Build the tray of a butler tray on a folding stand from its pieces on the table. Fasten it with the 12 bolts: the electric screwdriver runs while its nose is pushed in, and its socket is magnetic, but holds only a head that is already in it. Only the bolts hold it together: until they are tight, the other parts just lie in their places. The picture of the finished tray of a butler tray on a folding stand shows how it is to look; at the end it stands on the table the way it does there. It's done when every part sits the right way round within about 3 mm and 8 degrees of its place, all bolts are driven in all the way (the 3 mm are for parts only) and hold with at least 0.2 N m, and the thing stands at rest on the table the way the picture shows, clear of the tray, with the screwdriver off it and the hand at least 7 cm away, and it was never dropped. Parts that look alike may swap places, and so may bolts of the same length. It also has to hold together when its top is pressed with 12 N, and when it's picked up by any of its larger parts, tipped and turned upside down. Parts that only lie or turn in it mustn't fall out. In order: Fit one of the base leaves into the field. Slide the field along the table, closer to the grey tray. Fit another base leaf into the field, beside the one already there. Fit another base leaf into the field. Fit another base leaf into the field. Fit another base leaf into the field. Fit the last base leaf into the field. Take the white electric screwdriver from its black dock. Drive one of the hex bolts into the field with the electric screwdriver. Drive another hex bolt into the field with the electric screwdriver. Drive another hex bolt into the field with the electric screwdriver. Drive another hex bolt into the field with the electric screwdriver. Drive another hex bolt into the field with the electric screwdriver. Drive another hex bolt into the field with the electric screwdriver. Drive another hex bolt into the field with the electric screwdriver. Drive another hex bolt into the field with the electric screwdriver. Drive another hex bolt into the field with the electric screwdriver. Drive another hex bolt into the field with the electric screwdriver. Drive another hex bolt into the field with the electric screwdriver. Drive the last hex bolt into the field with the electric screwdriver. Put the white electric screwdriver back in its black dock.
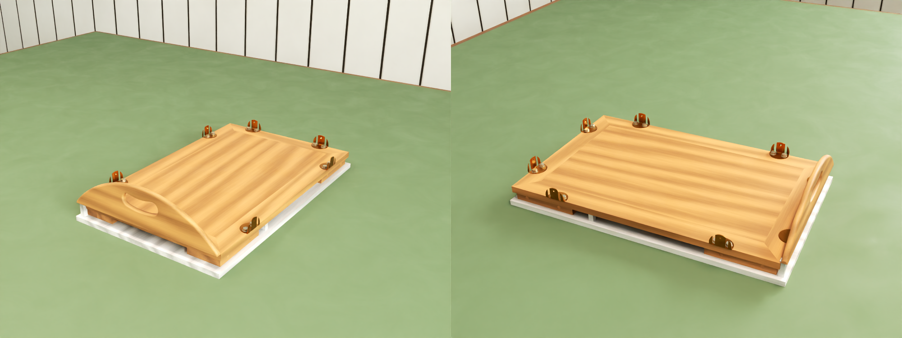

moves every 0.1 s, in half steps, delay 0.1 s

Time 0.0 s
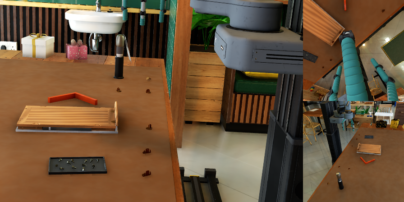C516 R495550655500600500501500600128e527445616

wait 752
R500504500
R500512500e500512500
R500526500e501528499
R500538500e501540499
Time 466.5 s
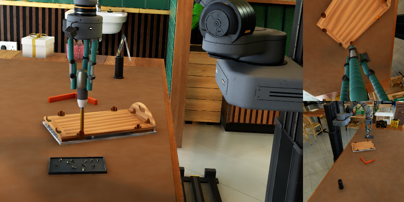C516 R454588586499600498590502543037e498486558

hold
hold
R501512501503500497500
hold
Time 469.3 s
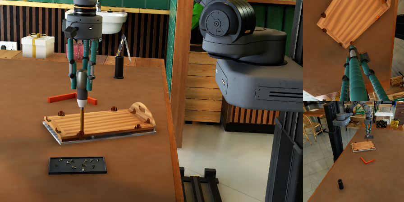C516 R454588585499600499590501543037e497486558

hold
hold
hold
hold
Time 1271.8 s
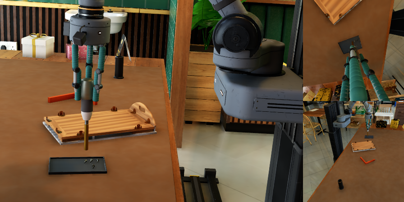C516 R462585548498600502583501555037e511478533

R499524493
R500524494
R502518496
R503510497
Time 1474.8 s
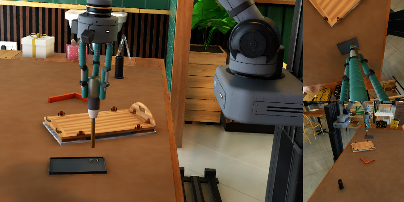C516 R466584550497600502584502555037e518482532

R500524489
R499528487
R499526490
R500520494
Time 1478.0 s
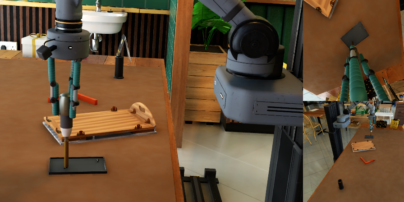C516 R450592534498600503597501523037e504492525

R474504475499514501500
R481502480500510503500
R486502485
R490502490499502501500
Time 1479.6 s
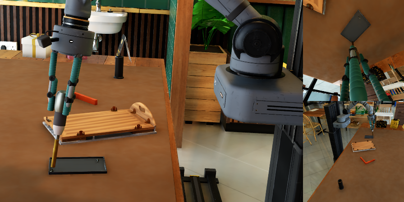C516 R449590535485598485599515503037e510491532

R533516543470510515500
R528520542470510515500
R526524539470510515500
R526528536470510515500
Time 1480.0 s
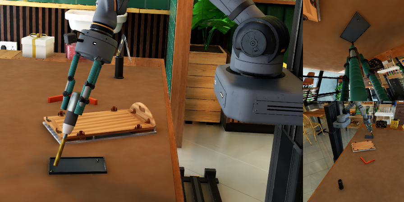C516 R455594545472589465596527491037e516492546

R527528535470508515500
R527530535468508513500e500544582
R526532536468508513500e490548592
R522536535467508512500e489558596
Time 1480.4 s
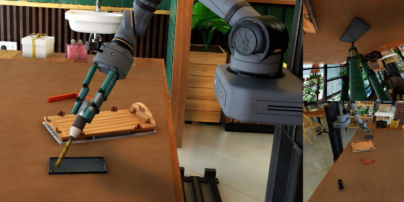C516 R461600552460575448592533477037e518501562

R520536530467506512500
R522534526470506512500
R519530520474506511500
R512520513480506508500
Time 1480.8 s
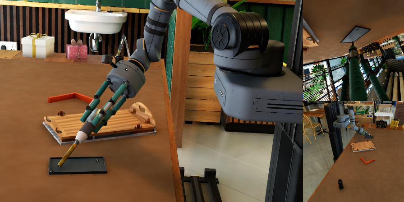C516 R466608559451556434587534464037e517516582

R507514507490502504500
R503506503496500501500
hold
hold
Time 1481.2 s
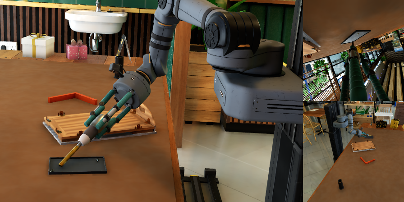C516 R467612561447547430585534459037e518525588

hold
hold
R500498500499500501500
hold
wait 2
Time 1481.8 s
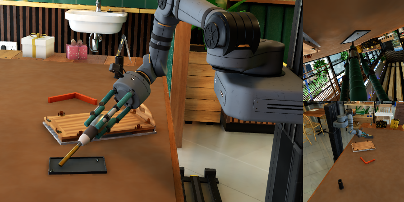C516 R467612561447547429585534459037e518525588

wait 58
R499500499
R495500494
R491500487501496501500
R489502486
R489504488
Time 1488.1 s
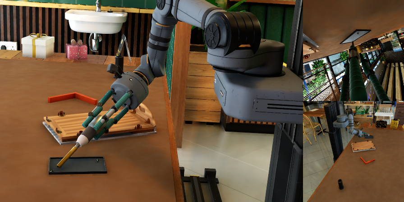C516 R466612559448547429585534461037e517525587

R493506493499500501500
R496508496
hold
hold
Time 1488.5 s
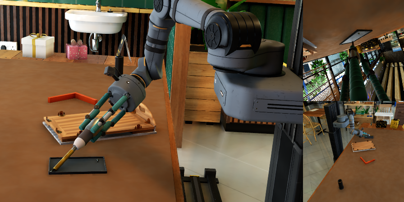C516 R464613558448546428585535461037e515527587

hold
hold
hold
hold
R500500500
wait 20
R499500499
R496500496
R496500496
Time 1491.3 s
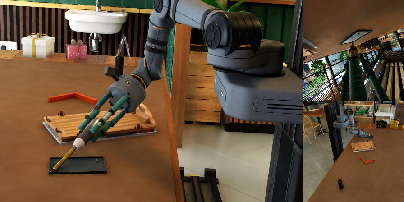C516 R464613558448546428585535461037e515527587

R497498497499502496500
R499498499495506489500
R499498499491508484500
R500500500489510483500
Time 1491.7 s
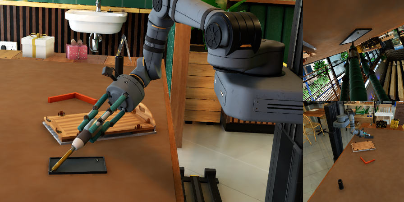C516 R464613557448547428586529457037e515526586

hold
R500498500503498503500
R500498500511492512500
R500498500515488519500
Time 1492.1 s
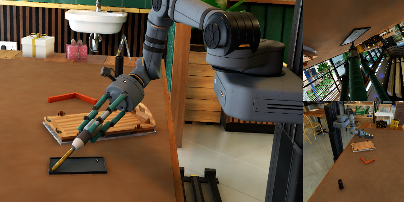C516 R464613557449547428586526455037e514526587

R500500500515488522500
R500500500514488520500
R500500500509492513500
R500500500500500497500
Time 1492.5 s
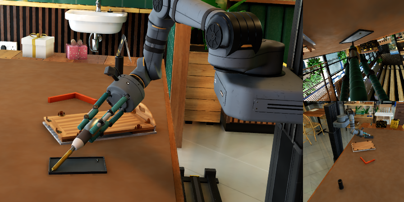C516 R464613557448546428584542466037e515526586

R500500503493506490500
R503496506
R507494510
R509492513
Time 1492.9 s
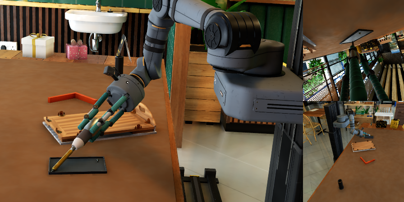C516 R464613558448547428585538463037e515526586

R512492516
R515492522
R514494520
R508496512
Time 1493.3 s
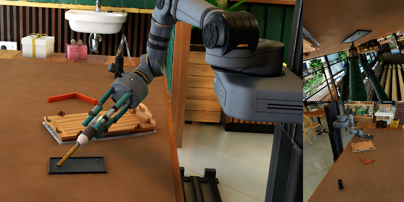C516 R467611561448547429585538463037e517525588

hold
hold
hold
hold
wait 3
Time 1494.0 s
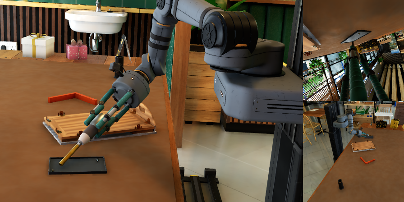C516 R467611562448547429585538463037e517525589

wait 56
R501500499499502499500
R502502487499508499500
R502502476497512497500e507486493
R505504470497514497500e506484497
R505506473497514497500
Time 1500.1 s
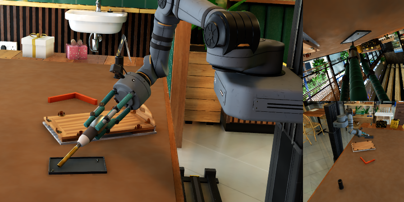C516 R467612559445547431583536459037e518523588

R503508483499510499500e500498500
R499506490
hold
hold
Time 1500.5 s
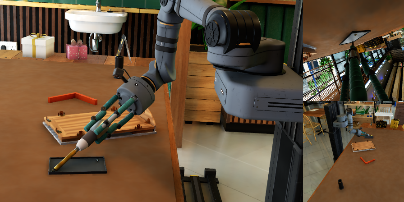C516 R468613555440546435580535451037e519523588

hold
hold
hold
hold
hold
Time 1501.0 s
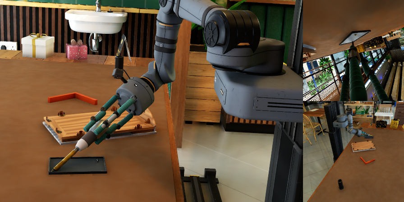C516 R468613555440546434580535452037e519523588

hold
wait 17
R500498500
R499496499
R497496497
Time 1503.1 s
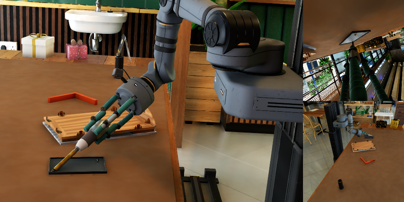C516 R468613555441546434580535452037e519523588

R496498496
R496500496
R497498497496502496500
R499498499490506490500
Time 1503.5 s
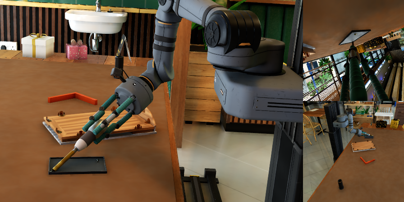C516 R467613554441547434581535452037e518522587

R499498499486510485500
R500500500485512484500
R500500500493506493500
R499498501505496506500
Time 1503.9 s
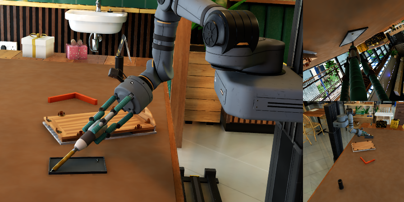C516 R467613554441547434580521444037e517521588

R499498501512490516500
R499500501515488519500
R500500500515488519500
R500498500515488519500
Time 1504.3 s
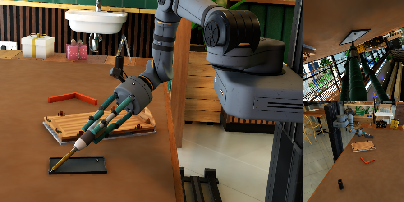C516 R466613555441547435581535453037e517522588

R500498500507494510500
R500498500496502496500
R501496504492506491500
R504494507
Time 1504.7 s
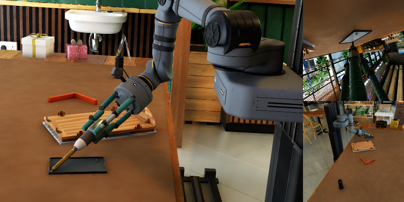C516 R466613555441547434581539456037e518522587

R508492509
R512492513
R515494519
R518498522e509498522
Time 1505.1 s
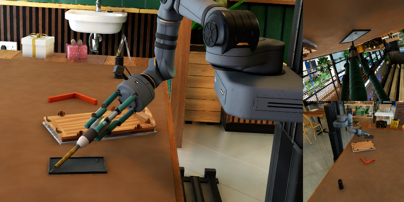C516 R468611557441547435581538454037e519521589

R514500517
R507498507
hold
hold
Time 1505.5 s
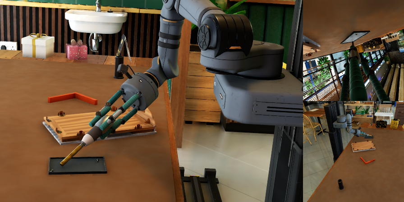C516 R471611560441547434581538454037e521520592

hold
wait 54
R494500500499496499500
R486502500499492499500
R475504499499488499500
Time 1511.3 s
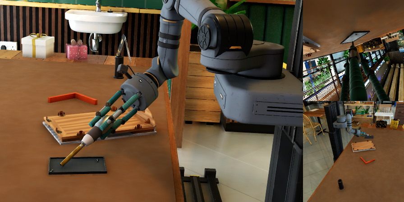C516 R470612560442547434581537455037e520521592

R469504502497486497500
R472504502497488497500
R479504501500492500500
R489504497
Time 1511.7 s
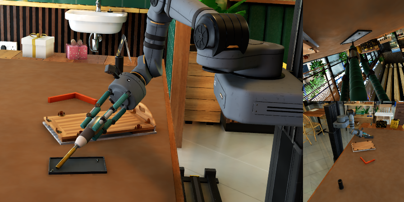C516 R464613560450547427586535463037e512524592

R497504494
R499504499500500500500
hold
hold
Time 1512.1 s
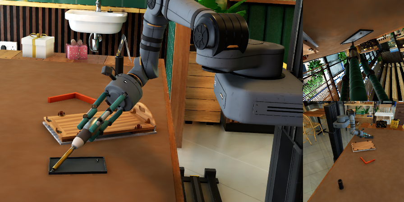C516 R463613559450546426586535464037e510526592

hold
hold
hold
hold
